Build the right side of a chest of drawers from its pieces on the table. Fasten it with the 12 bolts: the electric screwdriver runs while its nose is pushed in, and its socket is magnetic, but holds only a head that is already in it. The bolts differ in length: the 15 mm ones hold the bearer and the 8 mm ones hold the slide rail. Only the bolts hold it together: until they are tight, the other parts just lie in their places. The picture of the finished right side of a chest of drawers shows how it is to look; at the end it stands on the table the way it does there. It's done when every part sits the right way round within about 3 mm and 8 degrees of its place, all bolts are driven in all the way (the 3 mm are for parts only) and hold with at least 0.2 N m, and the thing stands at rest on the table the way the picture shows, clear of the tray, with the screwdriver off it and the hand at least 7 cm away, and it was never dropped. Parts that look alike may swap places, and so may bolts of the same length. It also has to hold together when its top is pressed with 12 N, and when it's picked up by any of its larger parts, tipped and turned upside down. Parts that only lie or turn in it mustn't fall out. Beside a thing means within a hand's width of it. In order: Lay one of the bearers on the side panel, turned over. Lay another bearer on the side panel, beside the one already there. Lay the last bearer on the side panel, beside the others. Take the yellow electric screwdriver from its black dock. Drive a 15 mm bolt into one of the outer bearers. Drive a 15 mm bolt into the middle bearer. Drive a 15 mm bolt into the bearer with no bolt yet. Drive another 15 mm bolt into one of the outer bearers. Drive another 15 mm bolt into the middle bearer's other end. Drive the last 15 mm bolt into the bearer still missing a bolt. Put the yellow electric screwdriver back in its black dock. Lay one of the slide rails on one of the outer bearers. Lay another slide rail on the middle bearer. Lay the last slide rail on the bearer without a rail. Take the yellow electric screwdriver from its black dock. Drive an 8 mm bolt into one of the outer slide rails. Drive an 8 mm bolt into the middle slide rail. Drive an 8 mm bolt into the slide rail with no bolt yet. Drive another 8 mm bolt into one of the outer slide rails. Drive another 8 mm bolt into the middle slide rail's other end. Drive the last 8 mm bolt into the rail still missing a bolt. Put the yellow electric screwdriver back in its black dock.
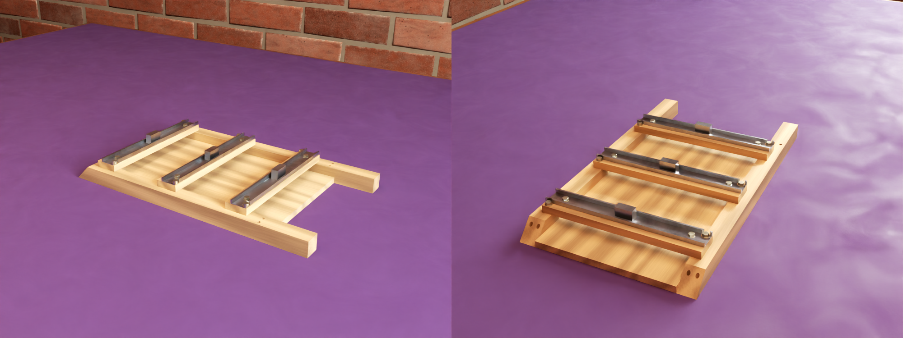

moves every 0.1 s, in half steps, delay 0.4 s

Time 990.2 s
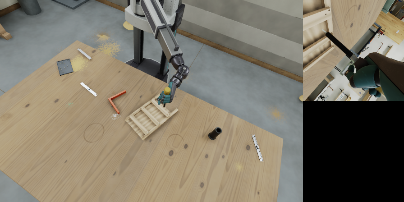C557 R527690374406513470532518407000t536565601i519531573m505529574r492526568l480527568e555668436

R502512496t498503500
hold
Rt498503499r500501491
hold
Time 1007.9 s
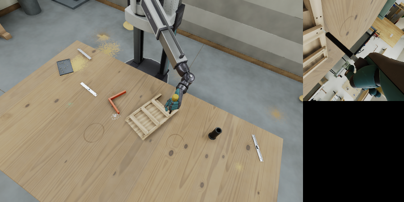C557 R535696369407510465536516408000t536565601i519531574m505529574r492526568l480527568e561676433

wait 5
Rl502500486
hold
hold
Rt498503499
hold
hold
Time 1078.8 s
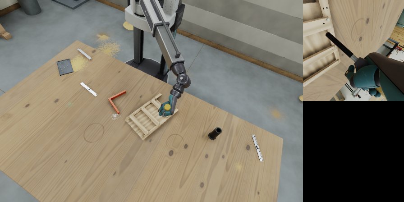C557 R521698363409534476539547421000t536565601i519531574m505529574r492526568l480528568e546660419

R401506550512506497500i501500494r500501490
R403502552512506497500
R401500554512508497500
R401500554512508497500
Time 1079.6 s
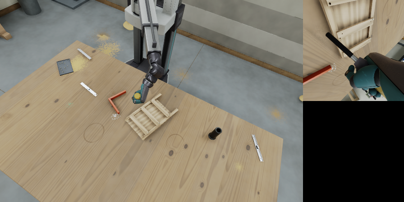C557 R481701385409539489534559426000t536565601i519532574m505529574r491526568l480527568e512658433

R403510552512508497500i502499494
R405508554512508497500
R405506554512506497500
R403508552512506497500
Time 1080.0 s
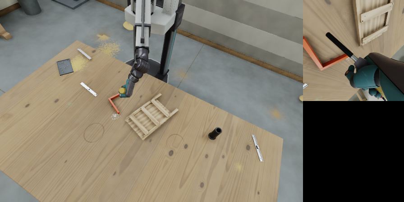C557 R461703395409541496532564430000t536566602i519532574m505529574r491526568l480527568e495658439

R403510550512506497500
R401510548512506497500
R397510550512506497500r501502490
R397510550510506497500i501499493
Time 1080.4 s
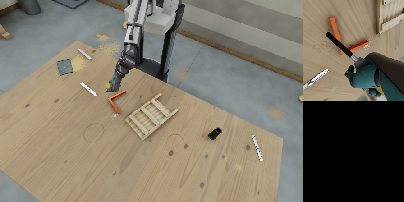C557 R441705407409542503530570435000t536566602i519532574m505529574r491526568l480527568e478658445

R401512548510506499500
R405510546512506499500
R405508548512506497500t499502499
R405508552512506497500r500501490
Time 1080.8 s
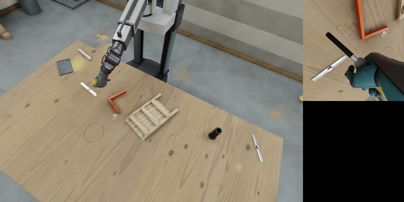C557 R419707418410543511528575440000t536566602i519532574m505529574r492526568l480527568e460659450

R407512556512506497500
R407514556512506499500r499501490
R405514554510506499500l502500485
R405510546510506497500
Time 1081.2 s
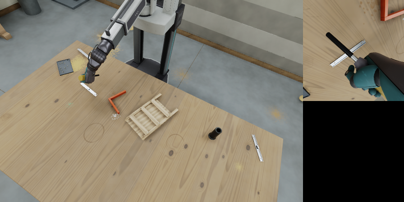C557 R399710428411542518527579445000t536565602i519532573m505529574r492526568l480527568e443660454

R400508542512506497500t498502499i500499494
R402512542512506497500
R403516546510506497500
R407516550510506497500
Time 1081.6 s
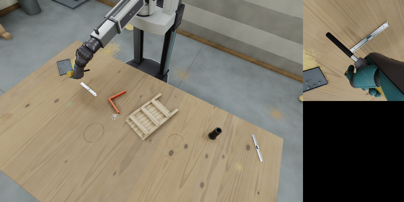C557 R379713440412541525525583451000t537565602i519532573m505529574r491526568l480527568e426663459

R409514550512506499500t498502499
R413514549512506499500
R417516547510506497500
R428520540508504498500
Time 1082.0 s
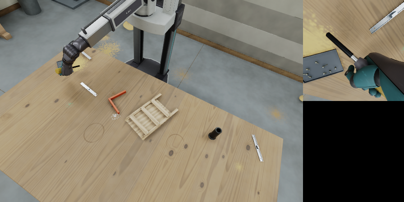C557 R358716450414540532524587456000t536565602i519532573m505529574r491526568l480527568e407665461

R440524530506502500500
R459528518504502500500r500502490
R477530509i501498494
R490520505
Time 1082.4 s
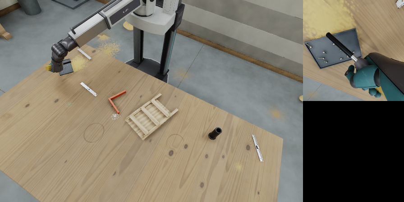C557 R340719461416538539523590463000t536565602i519532573m505529574r491526568l480527568e390669465

R498508502l503501485
hold
hold
hold
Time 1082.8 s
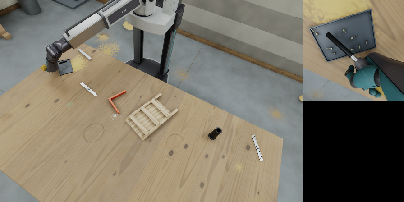C557 R332725464417537541523591465000t536565602i519531574m505529574r492526568l480527568e384675466

hold
hold
Rr501501490
Ri502499493
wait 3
Rr500501490l502501486
hold
Ri501499493
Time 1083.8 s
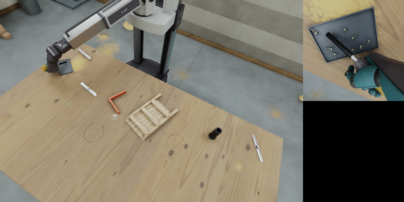C557 R332726465417537541523591465000t536565602i519532574m505529574r491526568l480527568e384675466

hold
hold
hold
Rr499501490
hold
hold
hold
hold
hold
Ri500500493
Rr500501491
hold
hold
hold
hold
Rt498503498i501499494
Rr501501491
hold
hold
hold
Rt498502499
hold
Ri502499494l502501485
Rr500501490
hold
hold
hold
hold
hold
Ri501499494r499501491l503501485
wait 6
Rr500501491l502500485
Rt499501500
hold
hold
hold
hold
Rt498502499r501501490
hold
hold
Rl503501485
hold
Ri500499494
hold
Rt498503499r500500491
hold
hold
hold
hold
hold
Ri501499494r499501491
hold
Rt498503498l502500485
hold
R498500500
R496500504
R494500508r500501491
R495500510i502498494
R497502510500502498500
R497502510
R496502508
R496502508t498502499i501499493r501501491
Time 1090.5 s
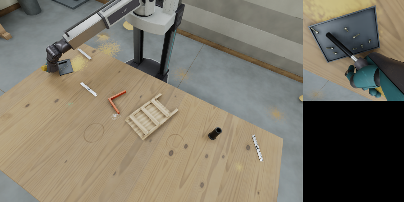C557 R331726466417537541523591465000t536565602i519532574m505529574r491526568l480527568e383675467

R497504510l503501485
R497504510
R498502506
R500502504
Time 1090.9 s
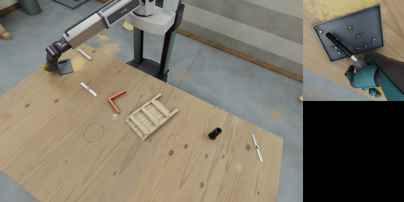C557 R330727468417537542523591465000t536565602i519531574m505529574r491526568l480527568e382676469

R500502502
R500502502
R500498500r500501491
hold
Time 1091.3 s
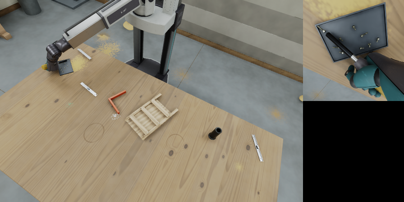C557 R330728470417537542523591465000t536565602i519531574m505529574r492526568l480528568e382676470

hold
hold
Rr499501491
hold
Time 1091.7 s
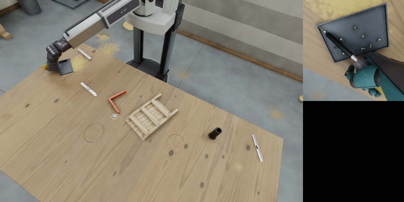C557 R330728470417537542523591465000t536565602i519531574m505529574r492526568l480528568e382676471

Rt499503498
hold
hold
hold
Ri500499493
hold
Rr500502491
Rl502500485
hold
hold
hold
Rt498502499
Ri501500493
Rr501501490
hold
hold
Rl503501485
Ri501499494
hold
Rr500501490
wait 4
Rr499501490
Rt498502499
hold
hold
hold
Ri502499494l502500485
hold
Rr500501490
hold
Ri501499494
R502500502
R504500504
R504500504
R504500504r501501490
Rl503501485
Rt498503499
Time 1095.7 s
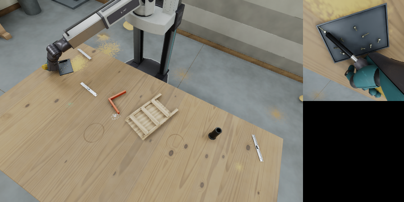C557 R330728471417537542523591465000t536565601i519531574m505529574r491526568l480527568e382676471

R500498500
R502498502
hold
R502500504
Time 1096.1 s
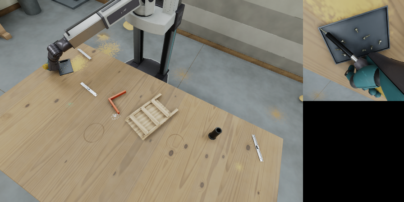C557 R331728471417537542523591465000t536565601i519531574m505529574r492526568l480528568e383677471

R502500504
R500498500i500499494r500500490
hold
hold
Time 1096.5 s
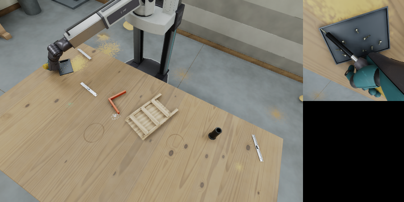C557 R331728472417537542523591465000t536565602i519531574m505529574r492526568l480528568e383676472

hold
hold
Rr499501491
Ri501499494
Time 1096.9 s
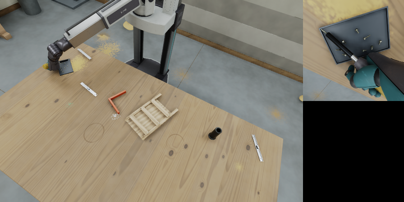C557 R331728472417537542523591465000t536565602i519532574m505529574r492526568l480527568e383676472

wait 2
Rr500501491l502500485
R500500500
hold
R502500502
hold
R500498502i502499494
hold
R502496502r501501491l503501485
hold
R500496500500500500500
R500496500
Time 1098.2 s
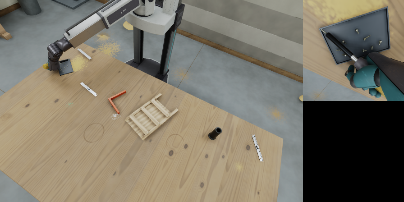C557 R331728472417538542523591465000t536565602i519531574m505529574r491526568l479527568e383676472

R502496500
R502496502
Ri501499493r500501491
hold
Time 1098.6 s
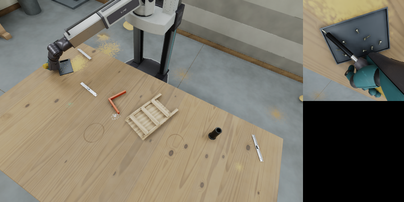C557 R331727472417537542523591465000t536565602i519531574m505529574r492526568l480527568e383676472

hold
hold
hold
Rt498502499
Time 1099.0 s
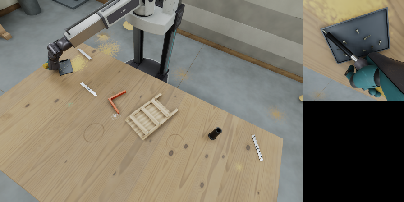C557 R331727472417537542523591465000t536565602i519531574m505529574r492526568l480527568e384676472

hold
Rr499502491
hold
R500492498
R498476494
R497456488i500499493
R497442490t498502498r500501491
R498436494
R496438496
R496448498
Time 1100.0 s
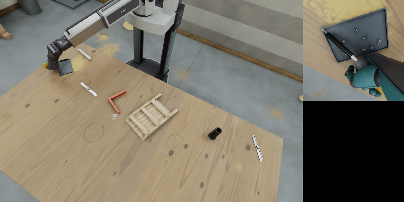C557 R331724471417537542523591465000t536565602i519531574m505529574r491526568l480527568e383672471

R498470498
R498488498
Rt498502500i501499494
hold
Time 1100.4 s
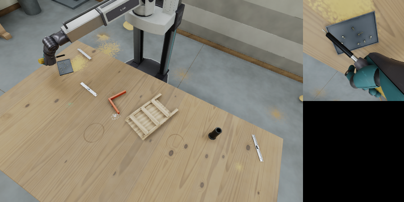C557 R331711470417537542523591465000t536566601i519531573m505529574r491526568l480527568e383661471

hold
Rr501501490
Rt499502499
hold
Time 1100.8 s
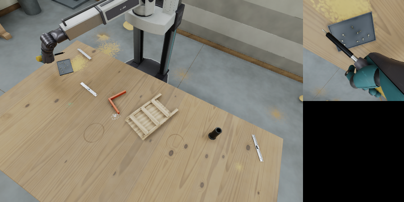C557 R330709470417537542523591465000t536565602i519531573m505529574r491526568l480527568e383660471

Ri502499494
hold
hold
hold
Rr500500490
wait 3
Rt498503499
Ri501499494r499501491l502500485
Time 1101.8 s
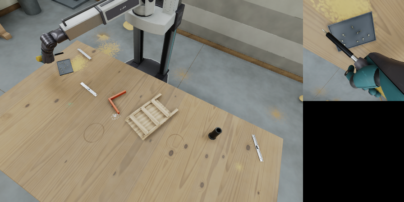C557 R330709470417537542523591465000t536565602i519531574m505529574r491526568l480527568e383660471

hold
hold
hold
Rt498503498i500499493
Rr500501491
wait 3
Rl503501485
hold
hold
Ri501499494r501501491
hold
hold
Rt498502499
Rr500501491
hold
hold
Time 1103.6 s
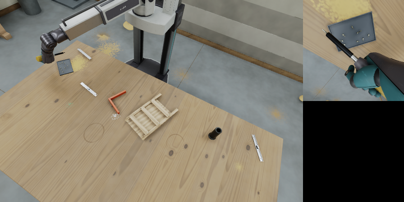C557 R330709470417537542523591465000t536565602i519531573m505529574r492526568l480527568e383660471

hold
hold
hold
hold
Ri502499494
Rr499501491
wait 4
Ri501499494
hold
Rr500502491
hold
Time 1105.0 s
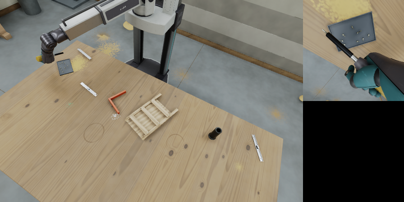C557 R330709470417537542523591465000t536565602i519531574m505529574r491526568l480527568e383660471

hold
hold
Rl502500486
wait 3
Ri500499493
hold
Rr501501490
hold
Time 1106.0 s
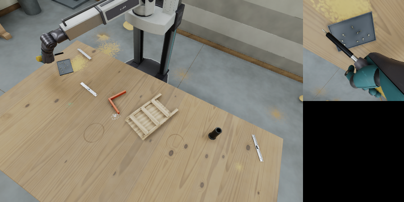C557 R330709470417537542523591465000t536565602i519531574m505529574r491526568l480527568e383660471

hold
hold
Rl503501485
Ri501499494
Rr500501490
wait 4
Rr499501490
hold
Ri502499494
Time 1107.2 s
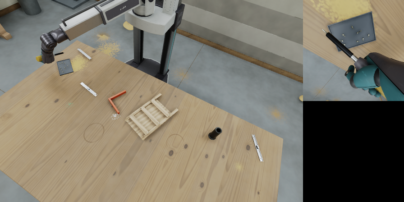C557 R330709470417537542523591465000t536565602i519531574m505529574r492526568l480528568e383660471

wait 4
Rr500500490
Rl502501486
hold
Ri501499493
hold
Rr501501491
hold
hold
hold
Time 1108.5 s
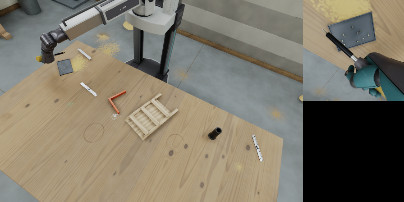C557 R330709470417537542523591465000t536565602i519531574m505529574r492526568l480527568e383660471

hold
hold
hold
Rr500501491
Ri500499493
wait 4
Rr499501491
Ri501499494
Rl503501485
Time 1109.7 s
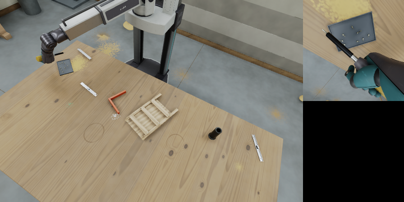C557 R330709470417537542523591465000t536565602i519531573m505529574r492526568l480527568e383660471

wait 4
Rl502500485
Ri502499494r500501490
Rt499502499
hold
hold
Rr501501491
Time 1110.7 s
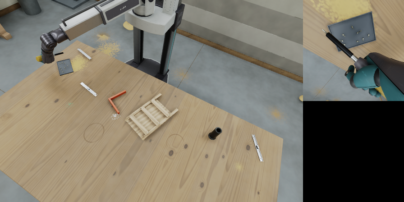C557 R330709470417537542523591465000t536565602i519531574m505529574r491526568l480527568e383660471

hold
hold
Ri501499493l503501485
hold
hold
hold
Ri500499494r500501490
hold
hold
Rr499501490
hold
hold
Rt498502499
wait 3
Rl502500485
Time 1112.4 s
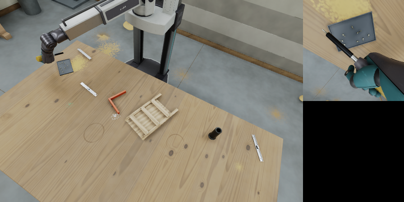C557 R330709470417537542523591465000t536565602i519531574m505529574r491526568l480527568e383660471

hold
hold
Ri501499494r500502491
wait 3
Rr501501490
hold
hold
Rl503501485
hold
hold
Ri502499494r500501490
hold
hold
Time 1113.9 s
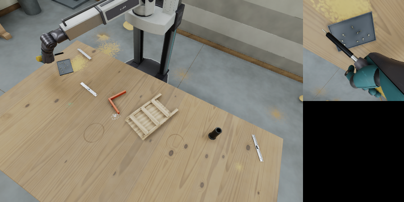C557 R330709470417537542523591465000t536565602i519531574m505529574r491526568l480527568e383660471

hold
hold
Rr499501490
Ri501499493
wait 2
R504498498498500500500
R525494482494498500500t498503499
R548492463488496503500r500501490
R567488450484494503500i500499494
R577486445482492503500
R584484439480492505500
R586486435478492505500l502501486
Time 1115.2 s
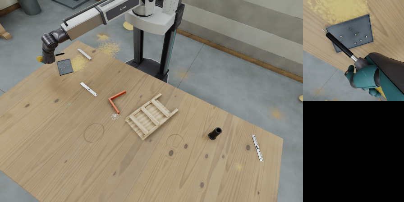C557 R335708466416538539522590462000t536565602i519531574m505529574r491526568l480527568e388659470

R586486433478492503500
R586486433478492503500
R588486435478492505500
R586486439480492505500
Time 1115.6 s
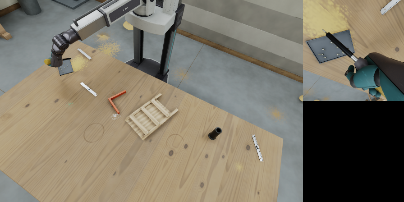C557 R352705453413539530521584451000t536565602i519531574m505529574r491526568l480527568e406657467

R588488437480492503500
R588490433478490503500i501499494r501500490
R588490433478490503500
R588490433478492505500
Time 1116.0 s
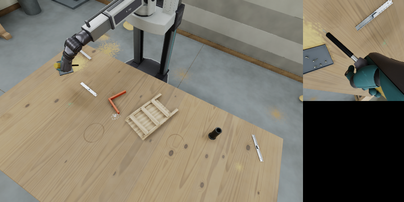C557 R371702439410539519520577440000t536565602i519531574m505529574r491526568l480527568e424655463

R588488437478492505500
R588486439478490503500
R589484441478490503500
R587486441480492505500
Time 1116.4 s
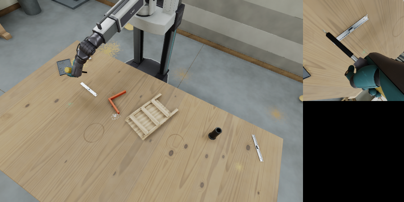C557 R390700425407537508521568430000t536565602i519531574m505529574r492526568l480527568e441656459

R584490439480492505500i502499494r500501490
R584492435478490503500t498502498
R584492431478490503500
R586490431480492505500
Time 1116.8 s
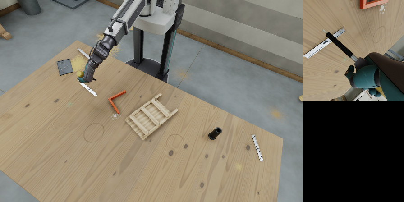C557 R409697412406533497523558422000t536565602i519531574m505529574r492526568l480527568e457657456

R588490431480492505500
R590490432478492503500r499501491
R588490437478490503500
R588490439480490505500i501499493l502501485
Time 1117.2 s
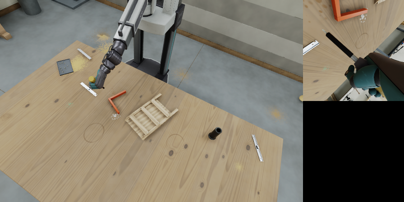C557 R427695397405528486526546415000t536565601i519531574m505529574r492526568l480527568e472660449

R589488441480490505500
R585486441478492505500
R582488439480492505500
R577494441482492503500t498502500
